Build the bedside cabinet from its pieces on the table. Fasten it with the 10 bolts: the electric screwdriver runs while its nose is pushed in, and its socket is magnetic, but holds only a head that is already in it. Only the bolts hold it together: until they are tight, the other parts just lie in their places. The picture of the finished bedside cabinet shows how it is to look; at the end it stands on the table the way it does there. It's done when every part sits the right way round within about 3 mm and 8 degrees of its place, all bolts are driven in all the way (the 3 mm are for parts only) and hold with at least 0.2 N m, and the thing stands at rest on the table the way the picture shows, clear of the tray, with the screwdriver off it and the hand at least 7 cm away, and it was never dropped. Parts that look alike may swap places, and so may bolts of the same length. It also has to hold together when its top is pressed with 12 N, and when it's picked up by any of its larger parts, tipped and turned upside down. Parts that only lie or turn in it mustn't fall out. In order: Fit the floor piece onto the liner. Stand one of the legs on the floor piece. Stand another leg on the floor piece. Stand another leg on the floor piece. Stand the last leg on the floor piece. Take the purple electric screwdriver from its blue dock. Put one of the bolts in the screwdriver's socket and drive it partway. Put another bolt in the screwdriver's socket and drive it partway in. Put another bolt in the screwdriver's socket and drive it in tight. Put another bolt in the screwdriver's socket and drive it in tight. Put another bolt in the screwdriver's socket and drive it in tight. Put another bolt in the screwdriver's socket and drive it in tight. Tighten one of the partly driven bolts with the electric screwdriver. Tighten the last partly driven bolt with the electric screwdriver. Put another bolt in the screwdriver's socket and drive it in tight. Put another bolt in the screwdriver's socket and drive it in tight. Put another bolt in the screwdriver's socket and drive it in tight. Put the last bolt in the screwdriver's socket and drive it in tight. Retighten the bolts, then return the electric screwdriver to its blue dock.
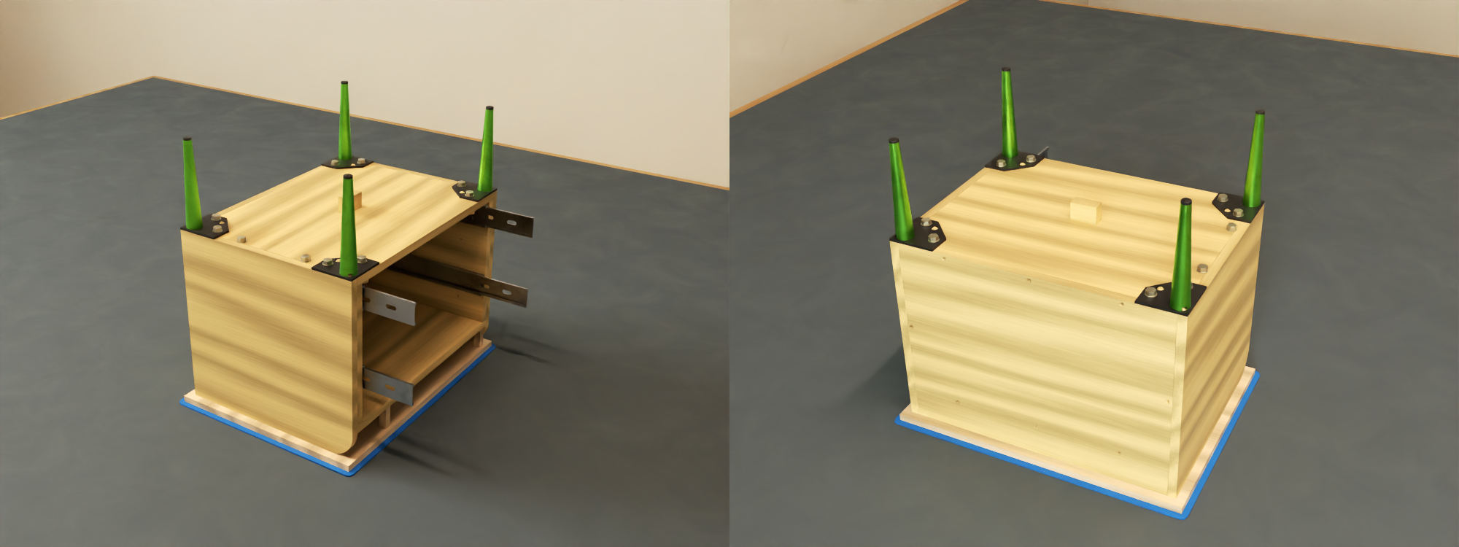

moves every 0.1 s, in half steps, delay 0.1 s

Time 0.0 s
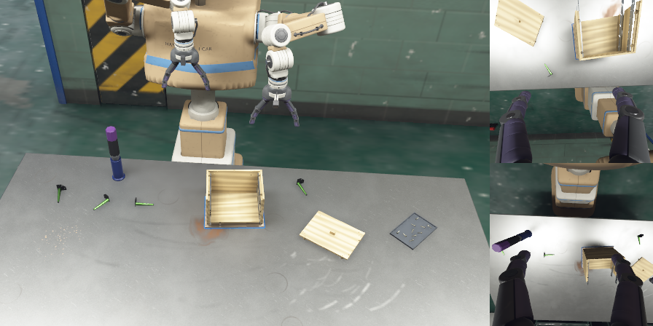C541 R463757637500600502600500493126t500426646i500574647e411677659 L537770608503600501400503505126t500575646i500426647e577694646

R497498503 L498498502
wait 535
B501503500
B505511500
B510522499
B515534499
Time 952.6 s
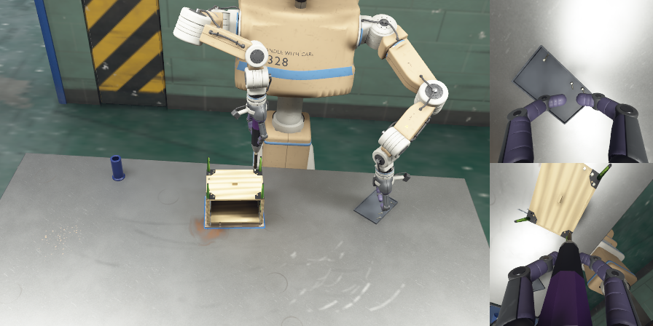C541 R525781602503600503456499590026t500474645i500517646e473687615 L638840585512599504507503400013t500515630i500485630e662744614

R498496500
R498498502
R500498504
R500496504
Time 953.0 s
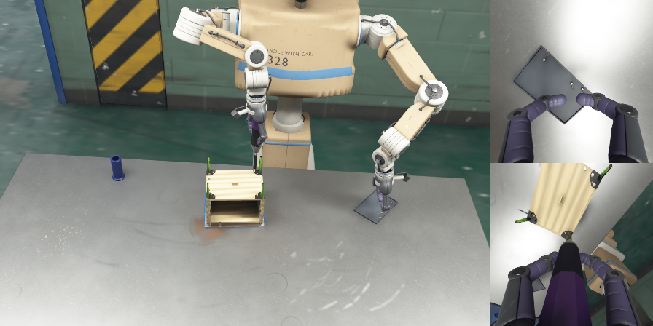C541 R525781602503600503456499590026t500474645i500517646e473687615 L638840585512599504507503400013t500515630i500485630e662744614

hold
R498496502
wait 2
Re479600467
hold
R492496502
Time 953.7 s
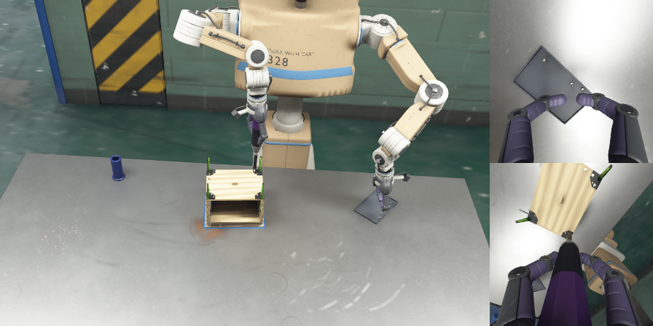C541 R526780602503600502455499589026t500474646i500517646e471693612 L638839585512599504507503400013t500515630i500485630e662744614

R498486502e502488502
R500480506
R500480506e502476508 L500496504
R498484504
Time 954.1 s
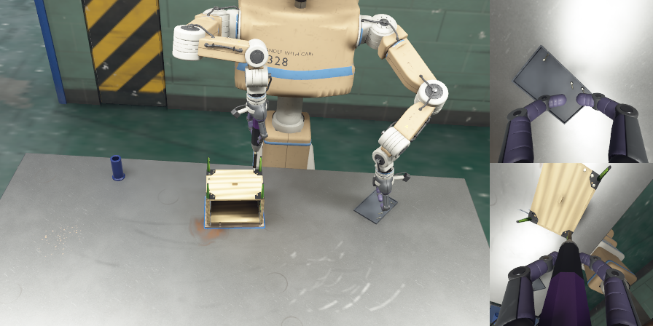C541 R525779602503600503456499590026t500474646i500517646e470697611 L638839585512599504507503400013t500515630i500485630e662744614

hold
hold
hold
hold
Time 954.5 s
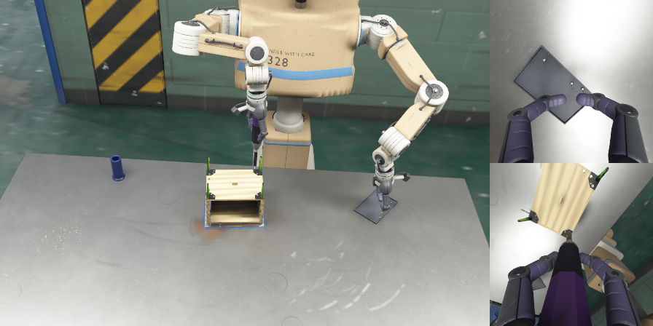C541 R525777602503600503456499590026t500474646i500517646e470695612 L638839585512599504507503400013t500515630i500485630e662744614

hold
hold
hold
hold
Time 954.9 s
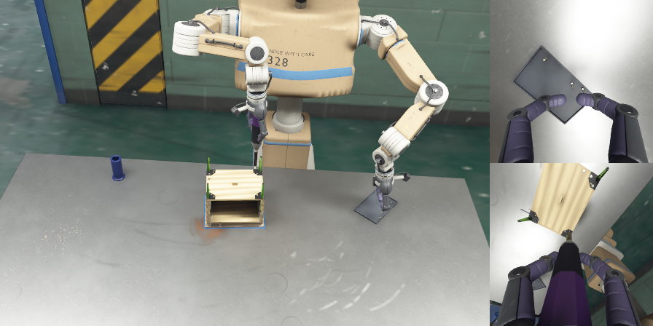C541 R525777602503600503456499590026t500474646i500517646e470695612 L638839585512599504507503400013t500515630i500485630e662744614

hold
hold
hold
hold
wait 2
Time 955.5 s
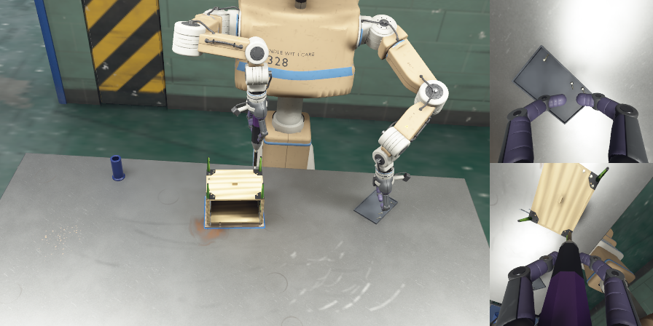C541 R525777602503600503456499590026t500474646i500517646e470695612 L638839585512599504507503400013t500515630i500485630e662744614

hold
hold
hold
hold
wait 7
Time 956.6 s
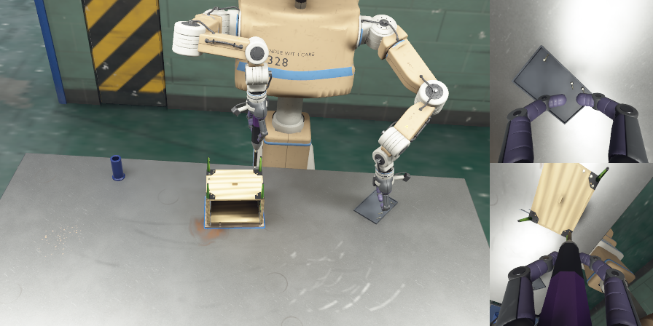C541 R525777602503600503456499590026t500474646i500517646e470695612 L638839585512599504507503400013t500515630i500485630e662744614

hold
hold
hold
hold
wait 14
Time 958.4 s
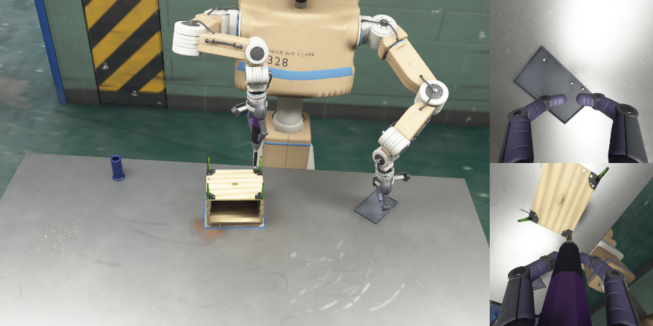C541 R525777602503600503456499590026t500474646i500517646e470695612 L638839585512599504507503400013t500515630i500485630e662744614

R500496502
R500500502
R500504502
R498506502
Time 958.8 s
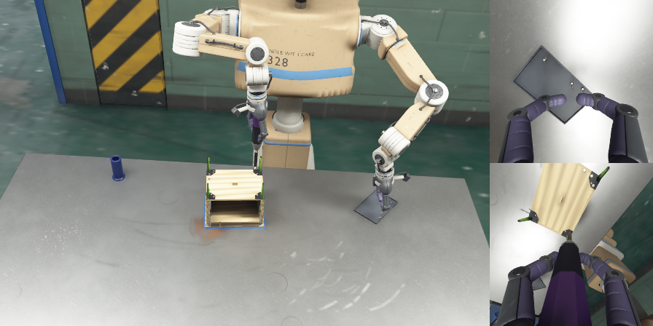C541 R525778602503600503456499590026t500474646i500517646e470695612 L638839585512599504507503400013t500515630i500485630e662744614

R498504502
R498502502
R498500504
R498500504
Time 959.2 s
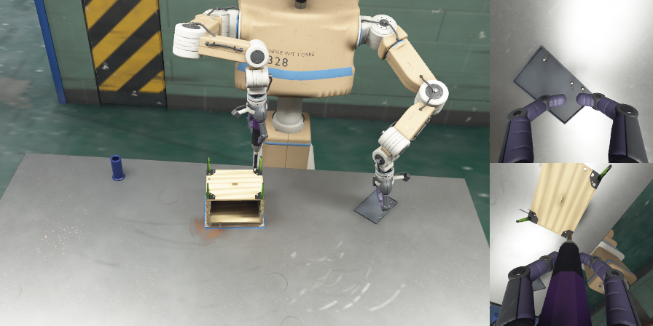C541 R525780602503600503456499590026t500474646i500517646e471697612 L638839585512599504507503400013t500515630i500485630e662744614

R498500504
R500496502
hold
R498496504
